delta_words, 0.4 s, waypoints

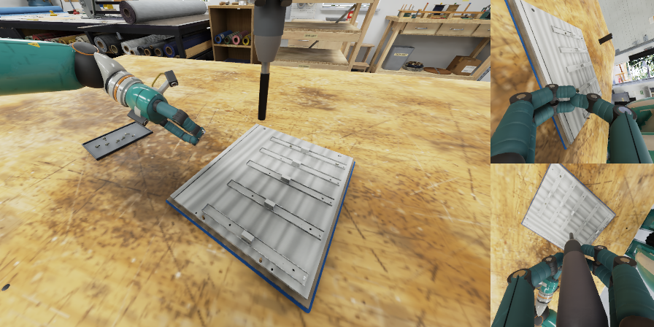R 23 -11 222, -1 100 -4, 7 -4 -100, 21, tips 0 -18 143, 12 20 146, -12 19 146. L -89 200 276, 83 48 -27, 23 -75 -62, 0, tips 0 6 128, 12 -4 130, -12 -4 130. Base. Head 15 45. Camera 277, 0 71 71, 100 0 0

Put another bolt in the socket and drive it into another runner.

R up 1 tipaway 0 close 15t500523489i500478491m500484494 L right 69 up 13 near 38 cw 2 tipright 19t500498499i500501499m500502499 B500500500 E499500
